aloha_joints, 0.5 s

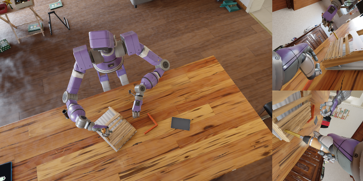R joints 56 40 -18 92 89 -50 -122, 641 -201 961, 92 15 -37, -18 98 -5, 0, tips 66 96 78, 21 32 75, 5 28 62, -11 28 52. L joints 58 45 -60 122 4 -46 51, 499 41 865, 39 -22 -89, -77 45 -45, 2, tips 18 -34 106, 18 -60 108, 7 -43 74, -10 -40 66. Torso joints 419. Base. Camera 1224 -98 2397, -52 12 -84, 34 94 -7
[1.018, 0.782, -1.052, 2.128, 0.073, -0.796, 0.890, 0.02, 0.018, -0.034, 0.106, 0.018, -0.060, 0.108, 0.007, -0.043, 0.074, -0.010, -0.040, 0.066, 0.985, 0.697, -0.312, 1.600, 1.557, -0.867, -2.133, 0.00, 0.066, 0.096, 0.078, 0.021, 0.032, 0.075, 0.005, 0.028, 0.062, -0.011, 0.028, 0.052, 0.419, 0.000, 0.000, 0.000]

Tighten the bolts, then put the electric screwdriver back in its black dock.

[1.017, 0.782, -1.052, 2.129, 0.072, -0.796, 0.890, 0.02, 0.018, -0.034, 0.106, 0.018, -0.059, 0.108, 0.006, -0.043, 0.074, -0.010, -0.040, 0.065, 0.989, 0.701, -0.316, 1.602, 1.554, -0.873, -2.121, 0.00, 0.064, 0.095, 0.080, 0.021, 0.031, 0.069, 0.006, 0.030, 0.059, -0.011, 0.030, 0.050, 0.419, 0.000, 0.000, 0.000]
